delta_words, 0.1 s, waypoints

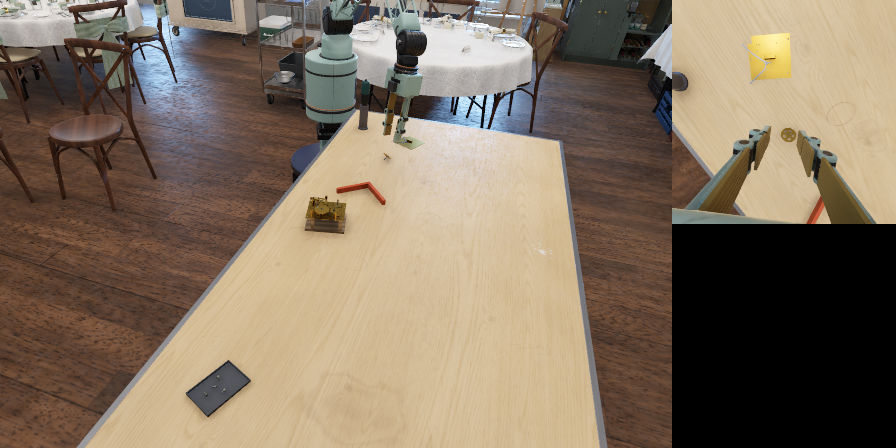R 245 759 1652, -10 99 -5, 55 1 -84, 53. Base. Camera 867, 1 59 80, 100 -2 0

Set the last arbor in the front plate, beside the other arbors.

R right 14 down 13 near 8 tipaway 1 ccw 2 tipright 2 B500500500
